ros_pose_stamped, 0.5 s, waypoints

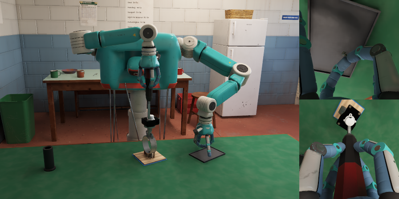R 426 26 346, -2 1 -100, 97 24 -2, 21, tips 0 -17 123, 18 0 122, 0 18 123, -16 0 123. L 384 293 30, 1 0 -100, 5 -100 0, 0, tips 0 5 111, 85 0 118, 0 -5 111, -75 0 122. Base. Camera 1522 -62 587, -96 8 -27, 8 100 1
right_pose: {position: {x: 0.4264, y: 0.0260, z: 0.3459}, orientation: {x: -0.617, y: -0.787, z: 0.001, w: 0.013}}
right_gripper: {position: 0.0212}
right_thumb: {thumb_x: 0.0000, thumb_y: -0.0170, thumb_z: 0.1226}
right_index: {index_x: 0.0180, index_y: 0.0000, index_z: 0.1224}
right_middle: {middle_x: 0.0000, middle_y: 0.0176, middle_z: 0.1226}
right_ring: {ring_x: -0.0164, ring_y: 0.0000, ring_z: 0.1228}
left_pose: {position: {x: 0.3839, y: 0.2928, z: 0.0298}, orientation: {x: 1.000, y: 0.023, z: 0.004, w: 0.000}}
left_gripper: {position: 0.0000}
left_thumb: {thumb_x: 0.0000, thumb_y: 0.0053, thumb_z: 0.1111}
left_index: {index_x: 0.0845, index_y: 0.0000, index_z: 0.1179}
left_middle: {middle_x: 0.0000, middle_y: -0.0055, middle_z: 0.1112}
left_ring: {ring_x: -0.0754, ring_y: 0.0000, ring_z: 0.1220}
base: {forward: 0.0000, left: 0.0000, turn_left: 0.000}

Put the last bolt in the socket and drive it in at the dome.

right_pose: {position: {x: 0.4353, y: 0.0276, z: 0.3819}, orientation: {x: -0.621, y: -0.779, z: -0.010, w: 0.081}}
right_gripper: {position: 0.0062}
right_thumb: {thumb_x: 0.0000, thumb_y: 0.0024, thumb_z: 0.1113}
right_index: {index_x: -0.0115, index_y: 0.0070, index_z: 0.1033}
right_middle: {middle_x: 0.0010, middle_y: -0.0134, middle_z: 0.1006}
right_ring: {ring_x: 0.0107, ring_y: 0.0080, ring_z: 0.1056}
left_pose: {position: {x: 0.3791, y: 0.2748, z: 0.0872}, orientation: {x: 0.990, y: -0.094, z: 0.093, w: 0.043}}
left_thumb: {thumb_x: 0.0000, thumb_y: -0.0026, thumb_z: 0.1048}
left_index: {index_x: 0.0847, index_y: 0.0000, index_z: 0.1180}
left_middle: {middle_x: 0.0000, middle_y: 0.0073, middle_z: 0.1010}
left_ring: {ring_x: -0.0756, ring_y: 0.0000, ring_z: 0.1218}
base: {forward: 0.0001, left: 0.0000, turn_left: 0.000}
